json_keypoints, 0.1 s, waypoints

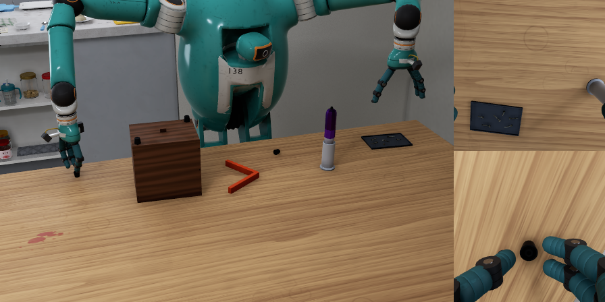R 260 -600 803, -1 0 -100, -91 -41 1, 24, tips 0 -21 146, 12 20 147, -12 20 147. L 491 361 1010, 0 1 -100, 0 -100 -1, 126, tips 0 75 145, 12 -74 147, -12 -74 147. Base. Camera 1937 -558 1650, -86 23 -45, 26 96 -1
{"right": {"points": [261.5, -600.2, 923.1, 280.3, -591.1, 802.9, 240.4, -609.2, 803.3], "thumb": [0.0, -21.1, 145.7], "index": [11.5, 19.8, 146.8], "middle": [-11.5, 19.7, 146.8]}, "left": {"points": [490.7, 359.9, 1129.9, 490.5, 287.7, 1009.4, 490.7, 433.8, 1010.4], "thumb": [0.0, 75.1, 145.4], "index": [11.5, -74.1, 146.5], "middle": [-11.5, -74.1, 146.5]}, "base": [0.0, 0.0, 0.000]}

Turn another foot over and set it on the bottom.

{"right": {"points": [260.9, -601.7, 922.8, 280.1, -593.0, 802.7, 240.4, -610.4, 802.9], "thumb": [0.0, -21.2, 145.7], "index": [11.5, 20.1, 146.7], "middle": [-11.5, 19.8, 146.7]}, "left": {"points": [490.2, 360.3, 1132.1, 490.9, 287.9, 1011.7, 490.5, 434.0, 1012.5]}, "base": [0.5, 0.3, 0.000]}
